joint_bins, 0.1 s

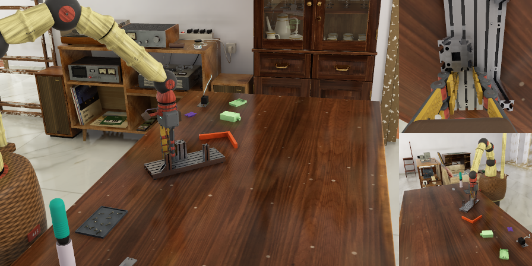R joints -46 28 36 71 -1 44 4, 484 460 52, 0 -1 -100, 67 -74 1, 26. Torso joints 178. Base. Camera 1080 -1019 809, -28 88 -39, 96 29 -4

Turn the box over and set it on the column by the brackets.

128 123 127 131 128 131 128 111 128 128 128 128
